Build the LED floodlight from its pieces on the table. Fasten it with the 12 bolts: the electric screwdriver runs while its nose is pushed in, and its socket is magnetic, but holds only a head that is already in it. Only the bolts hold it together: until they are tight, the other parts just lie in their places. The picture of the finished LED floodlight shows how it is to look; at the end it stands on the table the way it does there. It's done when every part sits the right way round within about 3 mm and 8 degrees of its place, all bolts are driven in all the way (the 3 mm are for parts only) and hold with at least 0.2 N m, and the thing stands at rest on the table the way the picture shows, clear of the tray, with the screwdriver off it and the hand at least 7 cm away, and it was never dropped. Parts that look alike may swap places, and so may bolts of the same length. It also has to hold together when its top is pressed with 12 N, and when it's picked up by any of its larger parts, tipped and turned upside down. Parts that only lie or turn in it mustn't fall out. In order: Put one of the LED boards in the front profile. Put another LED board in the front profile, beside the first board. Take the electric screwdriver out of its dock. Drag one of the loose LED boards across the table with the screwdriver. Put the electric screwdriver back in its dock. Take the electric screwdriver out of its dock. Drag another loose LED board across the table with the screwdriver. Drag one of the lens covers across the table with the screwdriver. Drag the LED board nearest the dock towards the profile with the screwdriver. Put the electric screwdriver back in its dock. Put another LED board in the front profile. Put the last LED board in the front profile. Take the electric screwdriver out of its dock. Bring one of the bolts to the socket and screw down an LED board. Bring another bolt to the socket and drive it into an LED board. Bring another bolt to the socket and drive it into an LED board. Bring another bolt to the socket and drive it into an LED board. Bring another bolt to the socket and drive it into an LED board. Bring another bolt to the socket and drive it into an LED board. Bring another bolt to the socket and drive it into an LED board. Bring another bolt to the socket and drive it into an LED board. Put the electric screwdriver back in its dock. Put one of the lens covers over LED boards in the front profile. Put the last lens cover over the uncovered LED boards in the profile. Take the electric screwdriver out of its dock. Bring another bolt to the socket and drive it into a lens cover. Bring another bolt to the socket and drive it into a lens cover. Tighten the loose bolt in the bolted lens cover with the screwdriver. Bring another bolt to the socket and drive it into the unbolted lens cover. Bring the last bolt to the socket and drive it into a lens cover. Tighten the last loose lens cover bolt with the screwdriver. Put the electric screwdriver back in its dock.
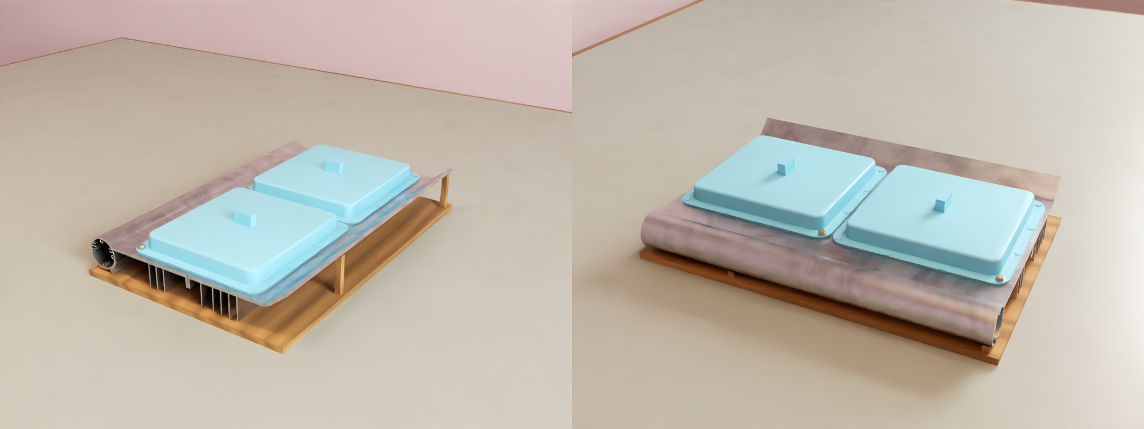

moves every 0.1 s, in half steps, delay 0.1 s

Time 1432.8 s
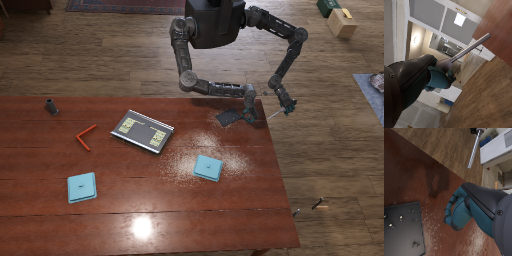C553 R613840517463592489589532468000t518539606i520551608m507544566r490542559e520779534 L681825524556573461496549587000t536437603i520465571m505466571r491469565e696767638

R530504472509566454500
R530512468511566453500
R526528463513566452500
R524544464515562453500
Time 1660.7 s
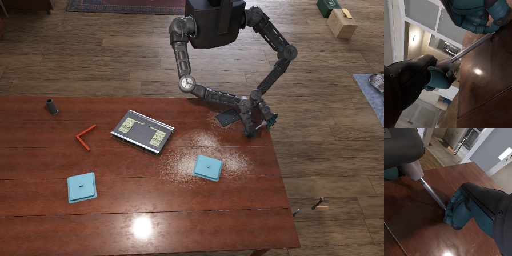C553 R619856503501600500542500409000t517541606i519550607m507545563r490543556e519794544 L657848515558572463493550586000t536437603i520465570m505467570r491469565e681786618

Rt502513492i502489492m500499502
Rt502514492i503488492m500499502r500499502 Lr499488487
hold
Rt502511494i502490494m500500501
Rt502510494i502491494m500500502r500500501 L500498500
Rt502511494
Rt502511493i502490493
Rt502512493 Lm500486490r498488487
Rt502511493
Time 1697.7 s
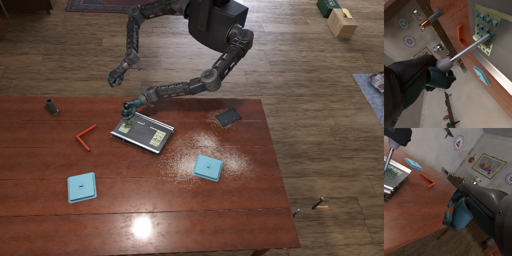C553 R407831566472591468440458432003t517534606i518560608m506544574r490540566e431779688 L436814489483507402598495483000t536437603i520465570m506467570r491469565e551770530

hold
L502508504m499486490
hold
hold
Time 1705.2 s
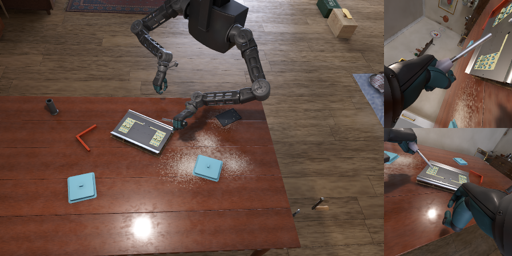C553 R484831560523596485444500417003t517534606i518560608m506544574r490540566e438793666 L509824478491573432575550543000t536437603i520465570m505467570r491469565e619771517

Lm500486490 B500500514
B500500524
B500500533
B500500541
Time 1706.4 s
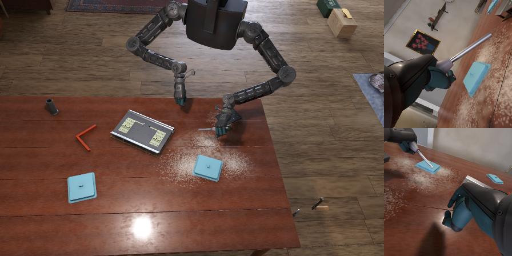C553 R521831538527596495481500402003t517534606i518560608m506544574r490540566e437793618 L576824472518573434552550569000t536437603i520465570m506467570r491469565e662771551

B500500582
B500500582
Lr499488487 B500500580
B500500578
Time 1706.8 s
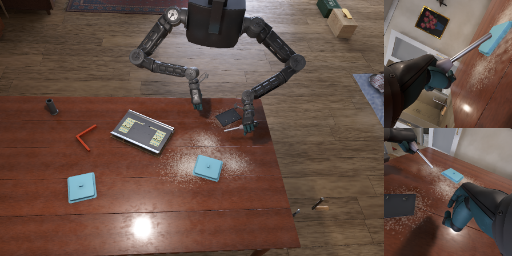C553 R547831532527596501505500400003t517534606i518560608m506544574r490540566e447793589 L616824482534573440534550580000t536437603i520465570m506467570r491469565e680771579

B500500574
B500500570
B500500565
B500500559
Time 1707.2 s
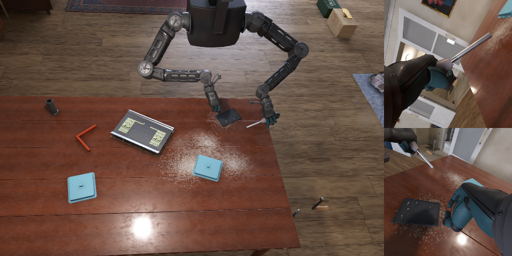C553 R574831533526596508530500405003t517534606i518560608m506544574r490540566e465793561 L654824501548573451513550586000t536437603i520465570m506467570r491469565e692771614

B500500551
Lr498488486 B500500543
B500500536
Li501491487 B500500527
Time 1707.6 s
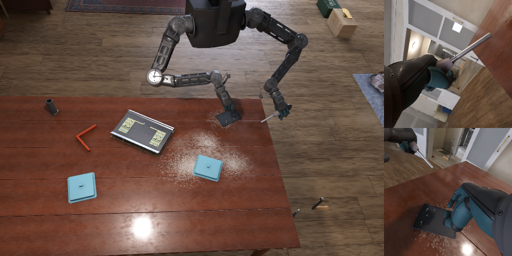C553 R589831536525596512544500410003t517534606i518560608m506544574r490540566e476793549 L673824517555573458500550587000t536437603i520465570m506467570r491469565e695771633

B500500518
B500500509
Lm500486491
hold
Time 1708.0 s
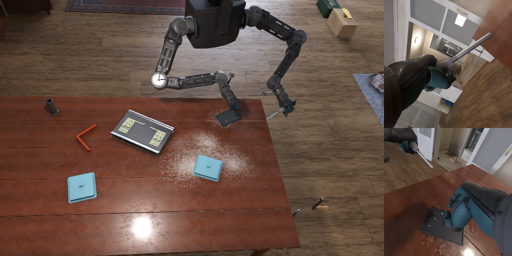C553 R594831538524596513548500412003t517534606i518560608m506544574r490540566e479793546 L679824523557573461496550587000t536437603i520465570m506467570r491469565e695771638

hold
Lr499488487
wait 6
L500500500500500500500
hold
hold
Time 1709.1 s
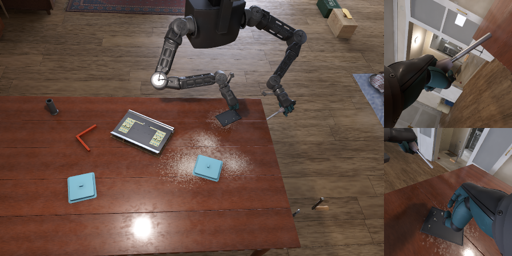C553 R594831538524596513548500412003t517534606i518560608m506544574r490540566e479793546 L679824522557572461496550587000t536437603i520465570m506467570r491469565e695771638

hold
Lr500488487
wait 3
Li502491486
hold
R500496500
R500482500 Lr499488486
R502478499
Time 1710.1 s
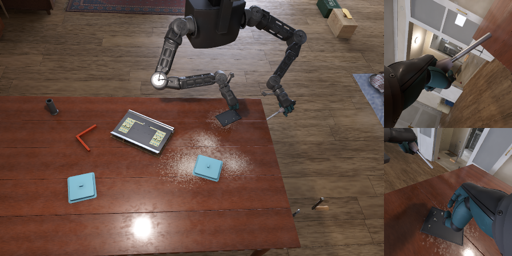C553 R594830538524596513548500412003t517534606i518560608m506544574r490540566e479793546 L678825522557572461496550587000t536437603i520465570m506467570r491469565e695771638

R504510495 Lm499486490
R506552494
R502582499 Lr498488487
R499588503e495524521
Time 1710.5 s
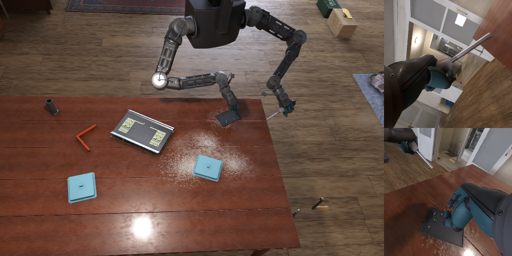C553 R595835537524596513548500412003t517534606i518560608m506544574r490540566e480796548 L679825522557572461496550587000t536437603i520465570m505467570r491469565e695771638

R499574503
R499550498
R499526498 Li501491486
hold
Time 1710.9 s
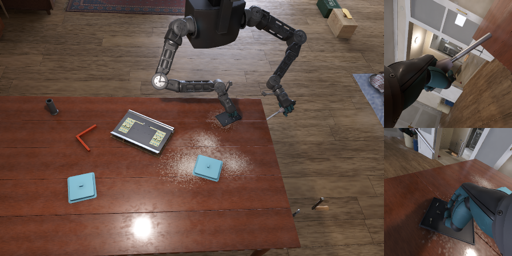C553 R595849537524596513548500412003t517534606i518560608m506544574r490540566e479799551 L679824522557572461496550587000t536437603i520465570m505467570r491469565e695771638

R502500499
hold
Lr499488487
Lm500486490
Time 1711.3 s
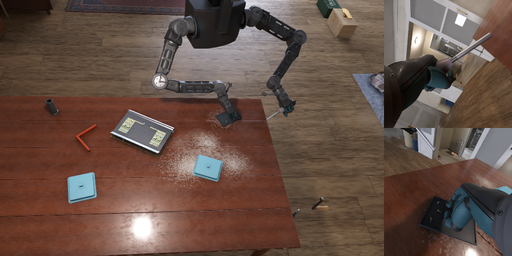C553 R595849537524596513548500412003t517534606i518560608m506544574r490540566e479799551 L679825522557572461496550587000t536437603i520465570m505467570r491469565e695771638

hold
hold
hold
hold
Lm500486491
hold
Lr500488487
hold
hold
hold
hold
hold
Lr499488487
hold
hold
hold
hold
hold
Lr498488487
hold
hold
hold
hold
hold
Li501491487
hold
Lr499488487
hold
Lm500486490
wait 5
Lr500488486
hold
R512506505
R523514513
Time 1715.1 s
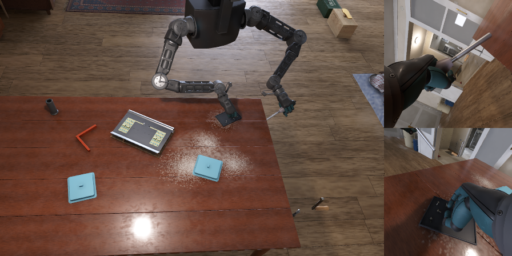C553 R595850538524596513548500412003t517534606i518560608m506544574r490540566e480799551 L678825522557572461496550587000t536437603i520465570m506467570r491469565e695771638

R524520514
R515520510
R505518504 Lr499488487
R503518501
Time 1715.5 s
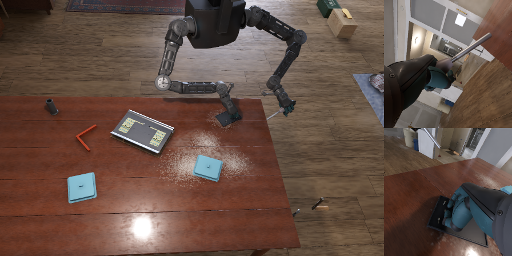C553 R599854540524596513548500412003t517534606i518560608m506544574r490540566e484802552 L678825522557572461496550587000t536437603i520465570m506467570r491469565e695771638

R503512501
hold
R498504501
Rt500499501
Lr498488487
Li502491486
hold
Rt500504501i500495501
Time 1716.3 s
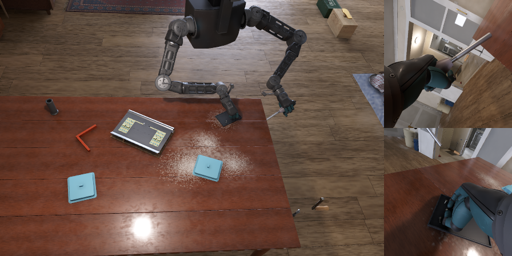C553 R599855540524596513548500412003t517535606i518560608m506544574r490540566e484803553 L679825522557572461496550587000t536437603i520465570m506467570r491469565e695771638

hold
Ri500495500
Ri501495500
Rt500501500i501495500 L500498500r499488487
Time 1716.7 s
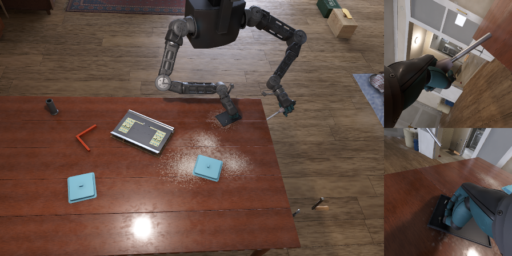C553 R599855540524596513548500412000t518539606i519554608m506544574r490540566e484803553 L679825522557572461496550587000t536437603i520465570m506467570r491469565e695771638

Rt500497500i500499500
Rt500501499i500497499m500500499r500500499
Rt500502499i500497498m500500497r500500497 Lm499486491
R498500501
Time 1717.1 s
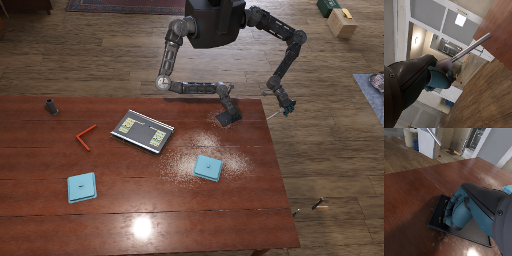C553 R599855540524596513548500412000t518538606i519551607m506544573r490540566e484803553 L679824522557572461496550587000t536437603i520465570m506467570r491469565e695771638

R498496501m500500497r500500497
R499488498m500500497r500500497e498490492 Li501491486
R501480497m500500497
R502478499m500500497r500501498
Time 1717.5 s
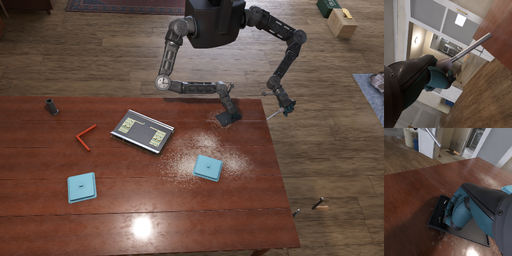C553 R599853540524596513548500412000t518538606i519551607m507544569r490540561e484802552 L679824522557572461496550587000t536437603i520465570m505467570r491469565e695771638

R500480500r500501498
R500486500
Rr500501499
hold
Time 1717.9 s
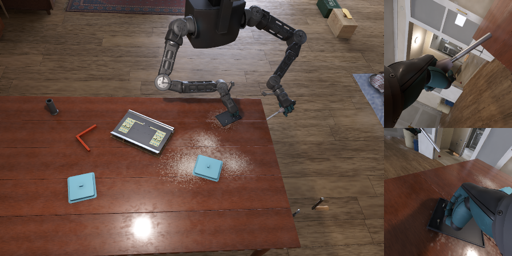C553 R599850540524596513548500412000t518538606i519551607m507544567r490542559e484801551 L679824522557572461496550587000t536437603i520465570m505467570r491469565e695771638

Lm500486490
hold
hold
hold
Lr500488487
hold
hold
hold
hold
Lm500486491
Lr499488487
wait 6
Lr498488486
hold
R505494493
R515484481
R533482457
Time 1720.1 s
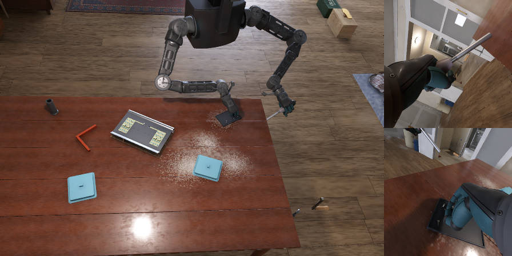C553 R599850539524596513548500412000t518538606i519551607m507544567r490542559e484801551 L678825522557572461496550587000t536437603i520465570m506467570r491469565e695771638

R551486431501502502500 Lm500486490
R562490417e566484471
R561494410501504502500
R557502408500506500500 Lr499488487
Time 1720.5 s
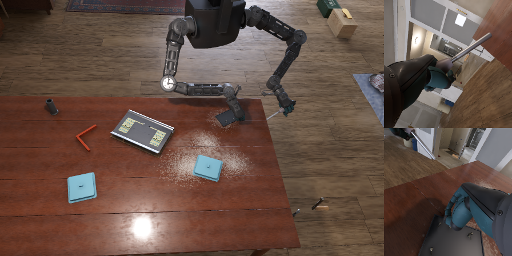C553 R609847527523596514547501412000t518538606i519551607m507544567r490542559e494798546 L679825522557572461496550587000t536437603i520465570m506467570r491469565e695771638

R555510409499506498500
R546524425496504497500e556490495
R530534447496504497500
R515536474
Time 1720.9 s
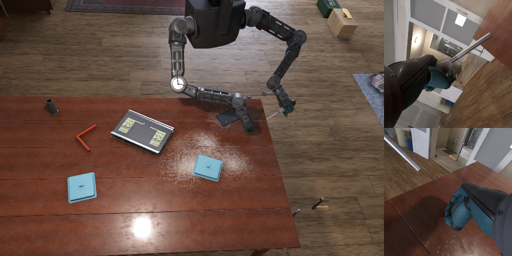C553 R621850507524596512544501410000t518538606i519551607m507544567r490542559e511796544 L679824522557572461496550586000t536437603i520465570m506467570r491469565e695771638

R505532493
R501520502t500501500i500499500
R500508500t500499500i500501500
Rt500497500i500503500
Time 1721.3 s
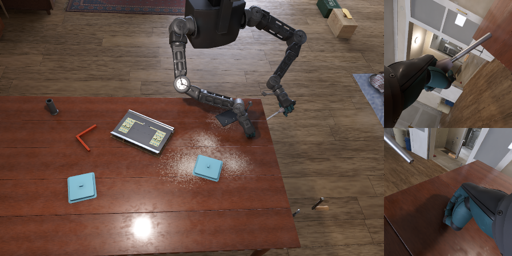C553 R623855505525596512543500410000t518538606i519551608m507544567r490542559e512797545 L679824522557572461496550587000t536437603i520465570m506467570r491469565e695771638

Rt500495500i499505500
Ri499507500m500500502r500499502
Rt500498500i499506500m500499504r500499504 Lr500488487
Rr500499505
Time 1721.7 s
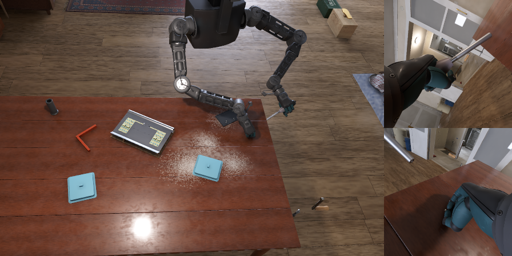C553 R623855505525596512543500410002t518534606i518558608m507544568r490541560e512797545 L679824522557572461496550587000t536437603i520465570m506467570r491469565e695771638

Rm500499503r500499504
Rm500500502 L494510497
Rm500500502r500500502 L485526492
R497500499497500504500m500500502 L470546487
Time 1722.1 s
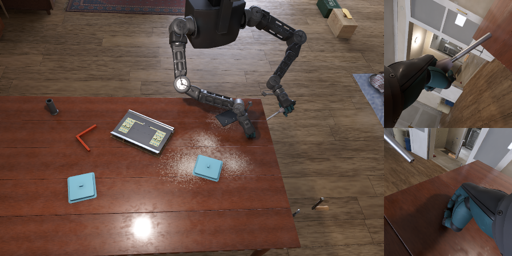C553 R623855505525596512543500410003t518534606i518560608m507543572r490540565e512797545 L678826522557572461496550587000t536437603i520465570m506467570r491469565e694773636

R494500497496500509500m499501502 L458562482501500502500
R492498498492500515500 L452568478r499488487e470540457
R488498495488500525500 L456562478
R489496497486500528500 L465546482
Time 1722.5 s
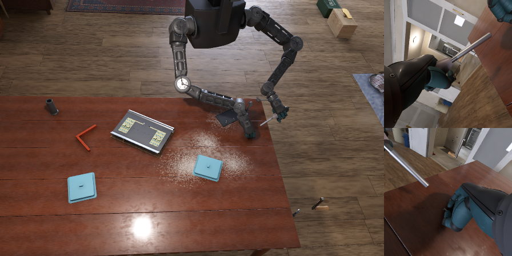C553 R621856504516598507543500410003t518534606i518561608m506543574r490540566e515795544 L669839518556573461496550587000t536437603i520465570m506467570r491469565e688781628

R493498499487500527500t500502500i500498500 L476532490m499486491
R496498500492500518500t500504500i501495500 L483520493
L485516492r498488487
R499502498i501495500 L487514493
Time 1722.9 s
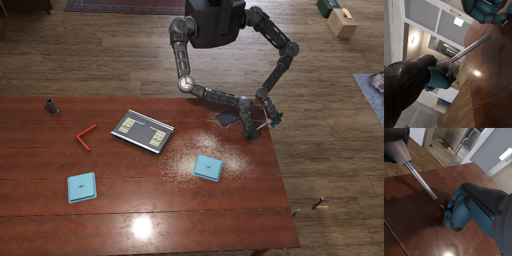C553 R619855504500600500543500410000t518536606i519558608m506544574r490540566e519794544 L664846516557573461496550587000t536437603i520465570m505467570r491469565e684785624

R499504498t500502501i500495500 L494512497
R500504500i500495500 L499506498
R501504502t500502500
Rt499504500 Li501491487r499488486
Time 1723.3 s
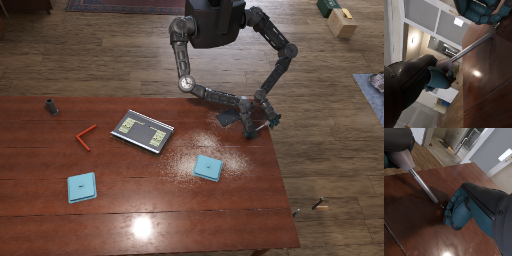C553 R619855503500600500543499410000t518538607i519552608m506544574r490540566e519794544 L663848515556573461496550587000t536437603i520465570m505467570r491469565e683786623

Rt500502500i500499500 L499500503500500500500
Rt500502498i500497498m500500499r500500499 Lm500486490
Rt501503498i501496498m500500497r500500497
R498504501 L500500500
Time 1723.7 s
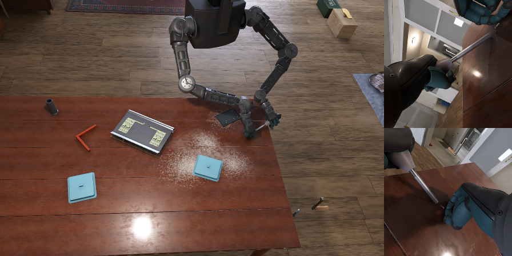C553 R619856503500600500543499410000t517540606i519552608m506543573r490540566e519794544 L663849515556573461496550586000t536437603i520465570m505467570r491469565e683787624

R498504501m500500497r500500497
Rm500500497r500500497
Rm500500497
Rm500500497r500501498
Rr500501498
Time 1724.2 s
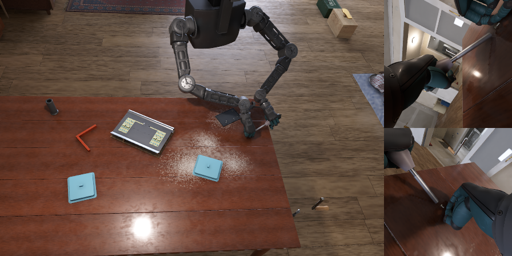C553 R618856503500600500543499410000t518540606i520551607m506544568r490541561e518794544 L663849515556573461496550586000t536437603i519465570m505467570r491469565e683786624

hold
hold
hold
Lm500486491r500488486
hold
Li502491487
hold
hold
Lr499488486
hold
Lm500486490
hold
hold
Li501491486
Lr498488486
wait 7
Lr499488487
hold
hold
hold
R501502502t501506497i501494497 L499498503
R503502501t501513492i502488492 L494498506500496500500
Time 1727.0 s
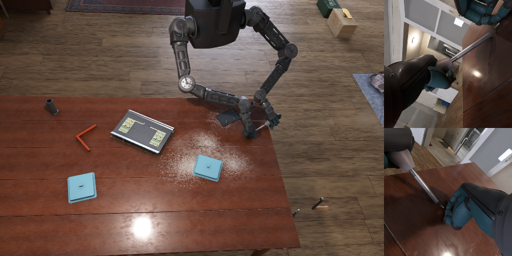C553 R618856503500600500543499410000t518540606i520551607m506544567r490541559e519794544 L663849515556573461496550586000t536437603i520465570m506467570r491469565e683786624

R507500501t503519486i504482486m500501499 L491498509500494500500e496498493
R507500501t504520485i504481485m500501498r500501498 L488498504
R505500502t504521485m500501498 L493500499
R505500502m500500498r500501498 L494502497
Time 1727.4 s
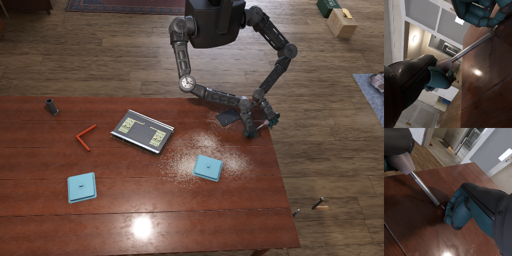C553 R619856503500600500543500410000t517541606i520550607m506545565r490542558e520794544 L661848516557573462494550586000t536437603i520465570m506467570r491469565e682787623

R505502502m500500498
Rr500501499 L497502499m499486491
R501504502 L497502499
L497500499
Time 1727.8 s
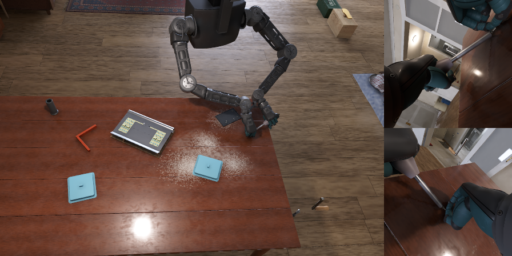C553 R620856504500600500543500410000t517541606i519550607m506545563r490543556e520794544 L660849515557573462493550586000t536437603i520465570m505467570r491469565e682787622

hold
hold
hold
hold
hold
Lm500486490
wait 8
Lr500488487
hold
hold
hold
hold
hold
Lr499488487
hold
hold
hold
hold
Lr498488486
hold
hold
hold
hold
L499502498
L497502499
L496502500
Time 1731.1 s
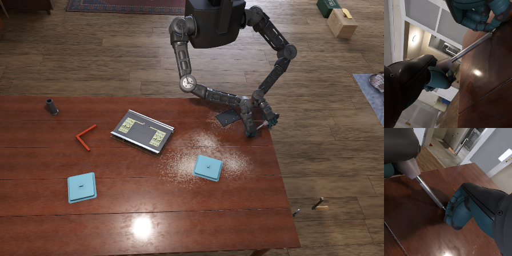C553 R620856504500600500543499410000t517541606i519550607m506545563r490543556e520794544 L660849515557573462493550586000t536437603i520465570m505467570r491469565e681787622

L496502500
L495502498r499488487
L495500498
L493500499
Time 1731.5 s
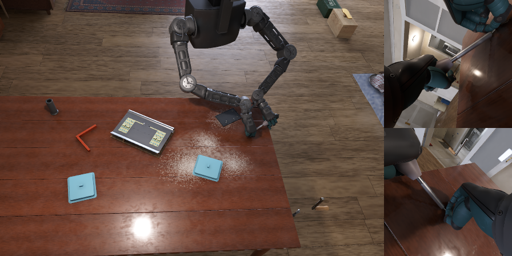C553 R620856504500600500543499410000t517541606i519550607m506545563r490543556e520794544 L659849515556573462493550586000t536437603i520465570m505467570r491469565e681787622

L496498500
L497496499
hold
L499496498
